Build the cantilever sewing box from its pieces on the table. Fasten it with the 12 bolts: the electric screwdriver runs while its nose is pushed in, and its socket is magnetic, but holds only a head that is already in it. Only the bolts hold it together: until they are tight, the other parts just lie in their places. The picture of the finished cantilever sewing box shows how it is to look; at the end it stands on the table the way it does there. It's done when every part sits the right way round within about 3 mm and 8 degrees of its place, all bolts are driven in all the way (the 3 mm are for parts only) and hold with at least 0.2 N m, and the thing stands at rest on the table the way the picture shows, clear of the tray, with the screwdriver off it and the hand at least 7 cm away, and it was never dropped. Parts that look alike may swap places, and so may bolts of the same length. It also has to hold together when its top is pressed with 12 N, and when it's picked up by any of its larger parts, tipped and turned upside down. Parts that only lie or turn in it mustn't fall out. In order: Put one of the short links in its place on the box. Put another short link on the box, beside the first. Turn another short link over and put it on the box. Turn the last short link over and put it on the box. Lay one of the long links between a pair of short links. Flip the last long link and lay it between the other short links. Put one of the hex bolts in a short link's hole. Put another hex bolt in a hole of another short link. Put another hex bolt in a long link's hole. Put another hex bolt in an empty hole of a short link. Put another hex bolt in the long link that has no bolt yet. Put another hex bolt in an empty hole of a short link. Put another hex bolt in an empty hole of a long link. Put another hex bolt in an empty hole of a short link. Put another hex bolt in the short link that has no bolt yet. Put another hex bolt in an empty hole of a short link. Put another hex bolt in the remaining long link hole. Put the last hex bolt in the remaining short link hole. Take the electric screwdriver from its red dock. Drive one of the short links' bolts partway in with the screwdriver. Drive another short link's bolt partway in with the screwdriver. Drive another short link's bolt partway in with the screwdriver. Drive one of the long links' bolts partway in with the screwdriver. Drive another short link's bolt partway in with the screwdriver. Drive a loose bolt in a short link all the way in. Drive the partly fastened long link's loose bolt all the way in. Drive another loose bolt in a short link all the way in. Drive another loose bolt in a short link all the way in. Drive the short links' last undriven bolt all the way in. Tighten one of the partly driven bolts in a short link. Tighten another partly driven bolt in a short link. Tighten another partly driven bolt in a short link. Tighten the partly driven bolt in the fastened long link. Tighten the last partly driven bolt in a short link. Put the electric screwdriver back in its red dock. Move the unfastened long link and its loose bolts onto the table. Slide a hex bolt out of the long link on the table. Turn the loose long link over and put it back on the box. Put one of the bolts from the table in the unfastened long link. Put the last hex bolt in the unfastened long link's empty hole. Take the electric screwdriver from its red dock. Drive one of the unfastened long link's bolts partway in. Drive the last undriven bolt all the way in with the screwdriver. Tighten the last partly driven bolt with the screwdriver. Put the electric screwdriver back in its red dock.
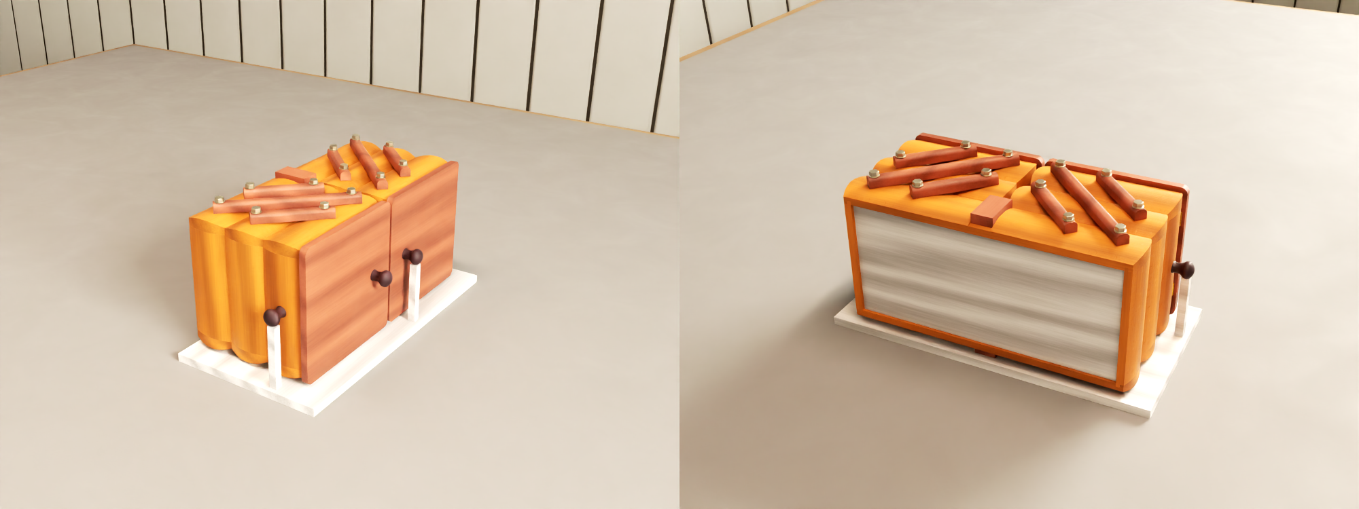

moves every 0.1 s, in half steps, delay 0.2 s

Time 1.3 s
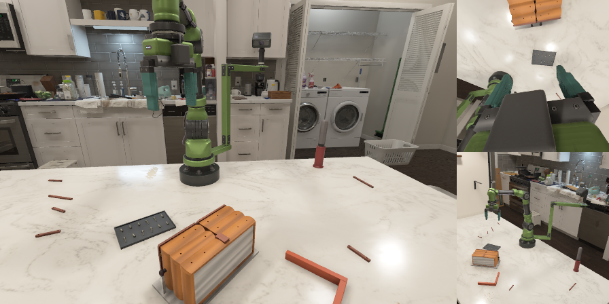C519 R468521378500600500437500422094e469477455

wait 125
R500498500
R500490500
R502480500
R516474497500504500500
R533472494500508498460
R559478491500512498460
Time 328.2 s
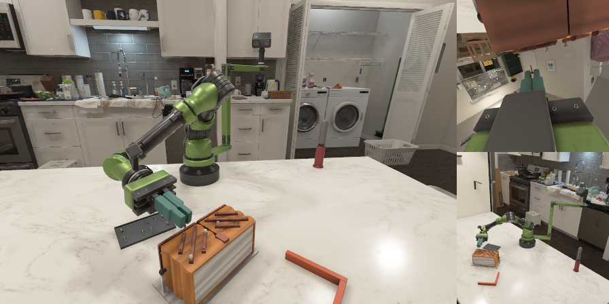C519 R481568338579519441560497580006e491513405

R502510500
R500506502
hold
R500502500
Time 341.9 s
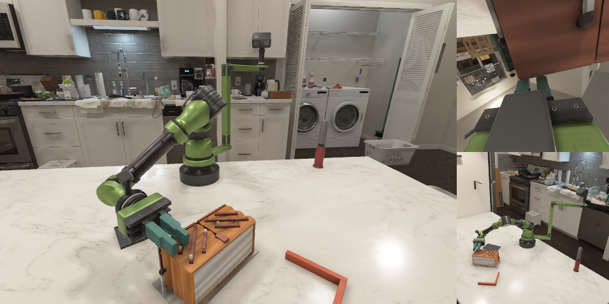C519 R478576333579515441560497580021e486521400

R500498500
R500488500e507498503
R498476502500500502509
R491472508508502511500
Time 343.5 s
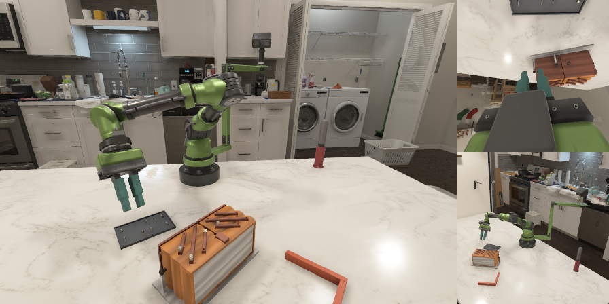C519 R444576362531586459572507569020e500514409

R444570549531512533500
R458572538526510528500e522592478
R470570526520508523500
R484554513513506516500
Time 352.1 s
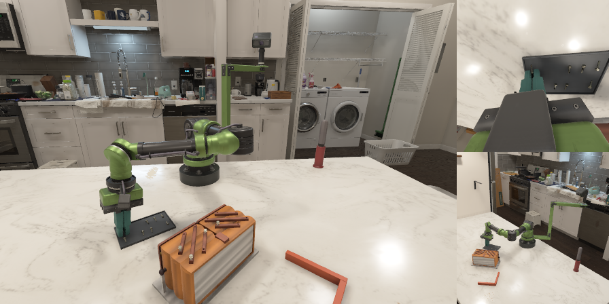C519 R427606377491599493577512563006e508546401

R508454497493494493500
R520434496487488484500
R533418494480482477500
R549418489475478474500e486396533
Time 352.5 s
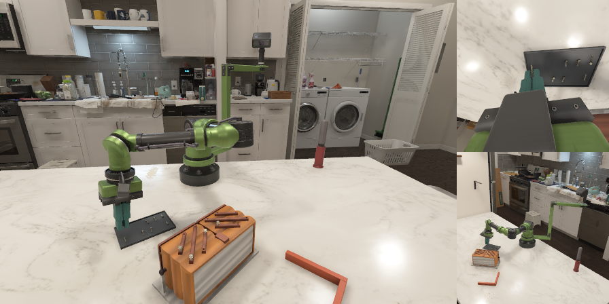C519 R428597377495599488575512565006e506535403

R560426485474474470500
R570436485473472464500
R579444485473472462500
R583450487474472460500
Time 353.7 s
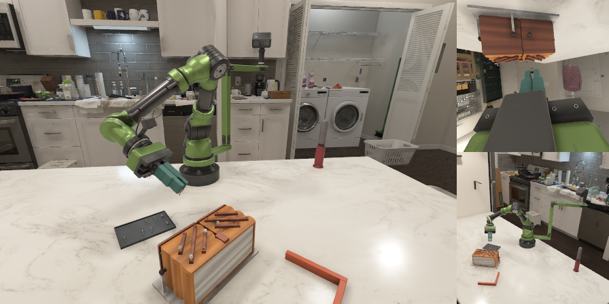C519 R475565367580550466536506593006e486495420

R539518491494482467500
R521520494496488478500
R508516497498494488500
R502512500499498494500
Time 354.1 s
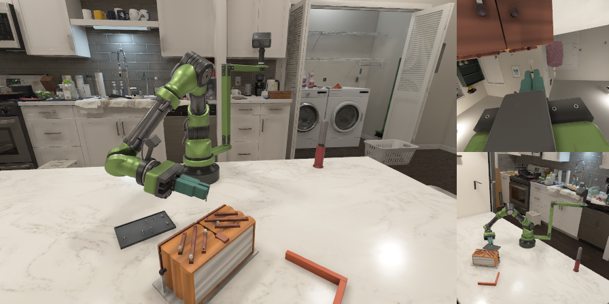C519 R488568364595521479521504598006e476501412

R500510500
hold
hold
hold
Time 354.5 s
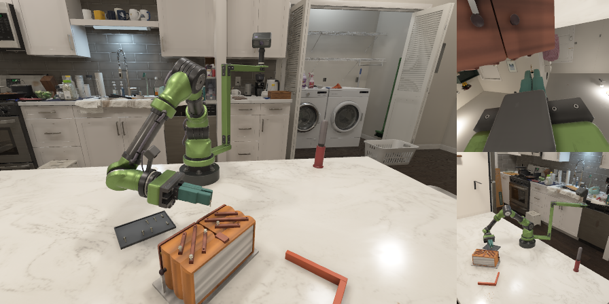C519 R489570364597515481518504598006e473504409

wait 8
R499500496
R498502488
R496504478
R495506472
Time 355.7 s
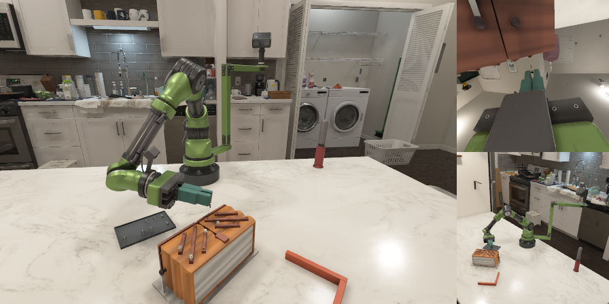C519 R489571364597515481518504598006e473504408

R495508474
R497508484
R499508492
R500508498
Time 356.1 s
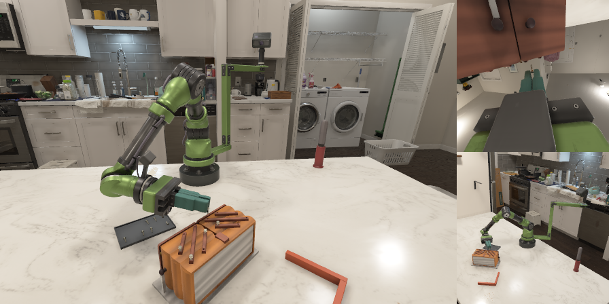C519 R488572359597515481518504598006e473507406

R500506500
R500504498
hold
R502502500
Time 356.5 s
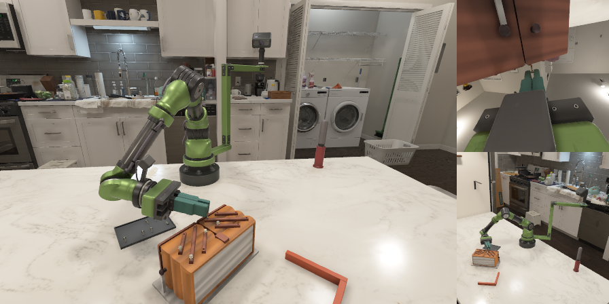C519 R488573358597515481518504598006e473509405

hold
R500500502
R498500502
hold
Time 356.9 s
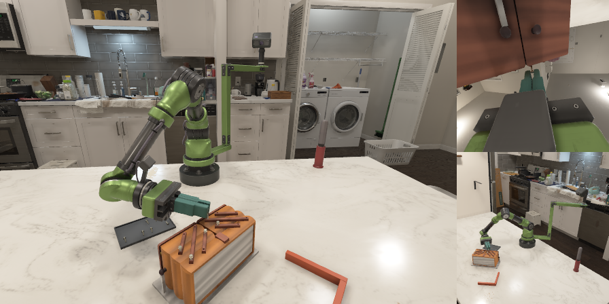C519 R488574357597515481518504598006e473509405

R498500498
hold
R502500498
R504500499
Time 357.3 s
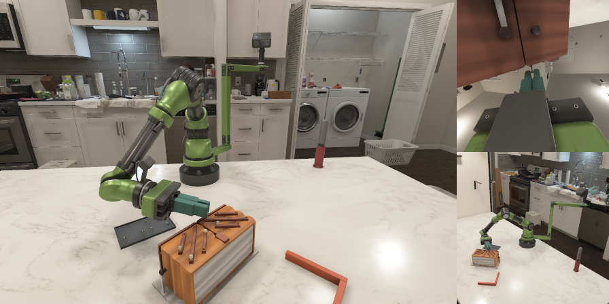C519 R488574358597515481518504598006e472509405

R504500501
R501500504
R499500504
R498500500
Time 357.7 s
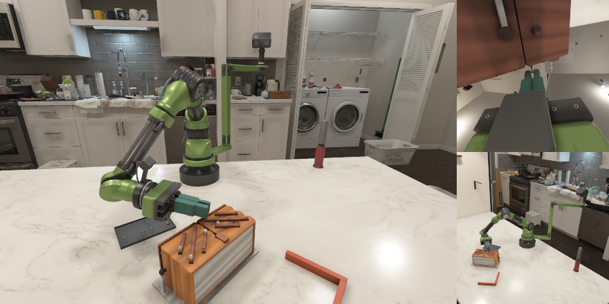C519 R489574357597515481518504598006e473509405

R497502496
hold
R500500500
hold
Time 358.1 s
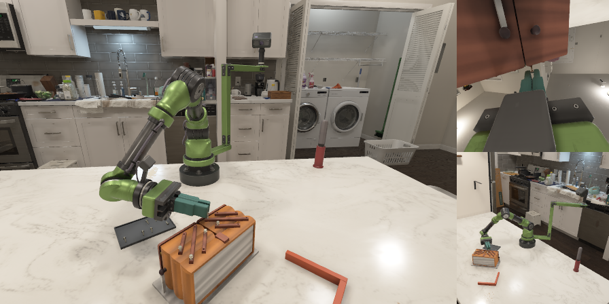C519 R488574358597515481518504598006e472509404

hold
hold
hold
hold
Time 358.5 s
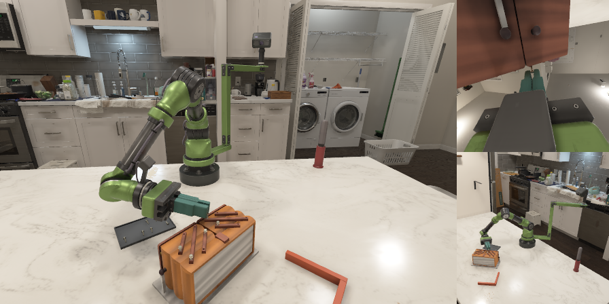C519 R488574358597515481518504598006e472509405

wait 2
R502504500
R502506500e507508495
hold
R500504500
hold
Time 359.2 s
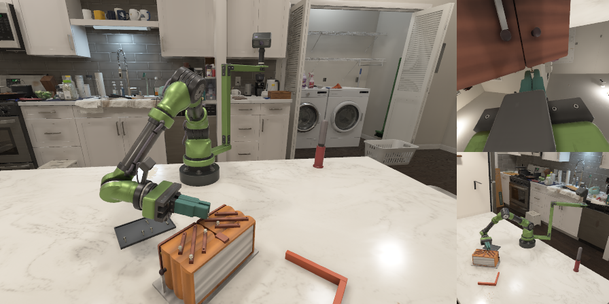C519 R488575358597515481518504598006e473510404

R500502500
R500502498
hold
R500500500
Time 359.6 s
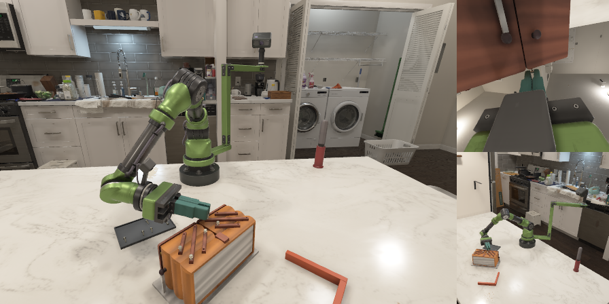C519 R488575358597515481518504598006e473511404

R500500502
R501500504
hold
R498500500
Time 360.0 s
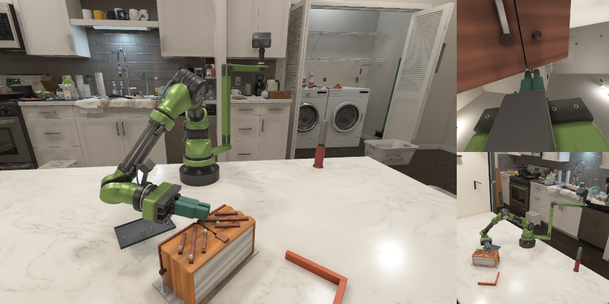C519 R488575357597515481519504598006e473511404

R498500498
R499502496
hold
hold
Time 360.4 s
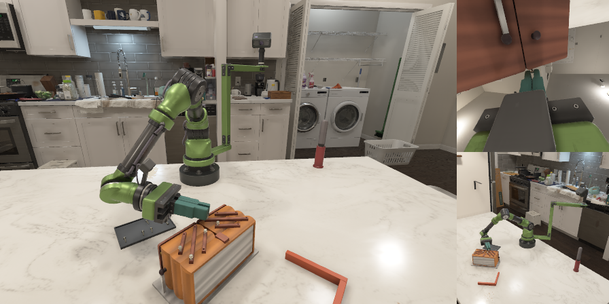C519 R488575358597515481518504598006e473510404

R500500502
hold
hold
hold
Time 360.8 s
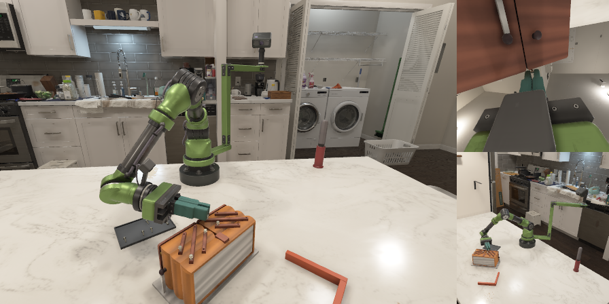C519 R488575358597515481519504598006e473511404

hold
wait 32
R500500500500500500515
R500500500500500500505
hold
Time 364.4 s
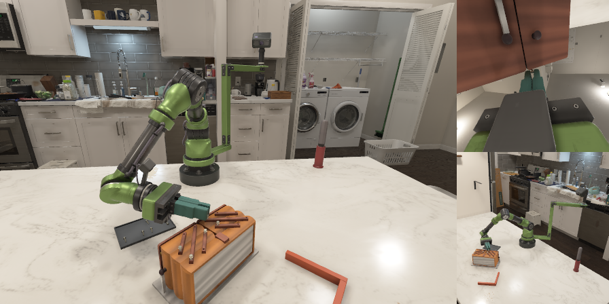C519 R488575358597515481518504598006e473511404

hold
hold
hold
hold
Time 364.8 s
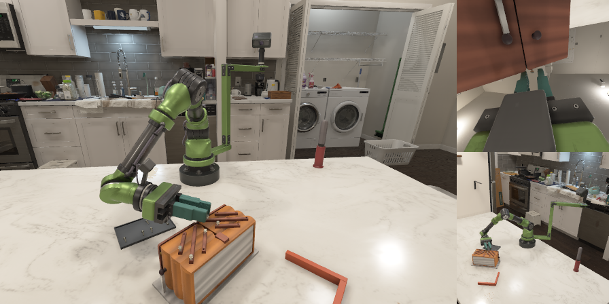C519 R488575358597515481518504598021e473511404

hold
R500496500
R500484500
R500476500501496504500
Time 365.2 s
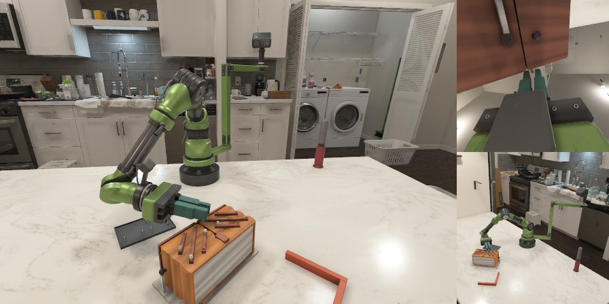C519 R488575357597515481518504598011e473511404

R496476501503486514500
R491480504505474526509
R483484505504464534500
R473488507503460538500
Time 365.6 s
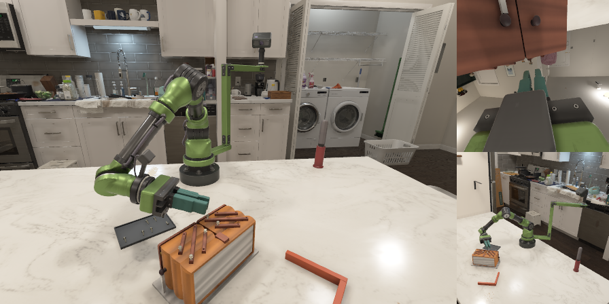C519 R488571358597522488511504599011e474508406

R465492509499458541500
R463496511496456542500
R460498514493456540500
R458500514489456537500
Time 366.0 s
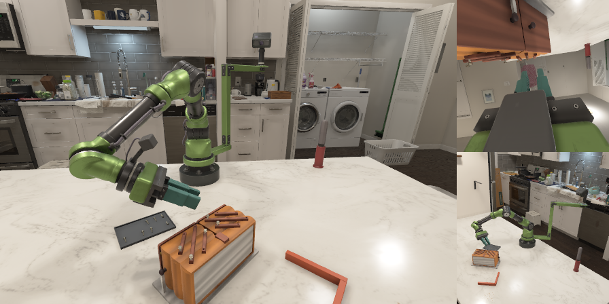C519 R481568359585550517479502598020e472506407

R457502512486454535500
R456506512484452534500
R454508515482452532500
R452510515481452530500e525486514
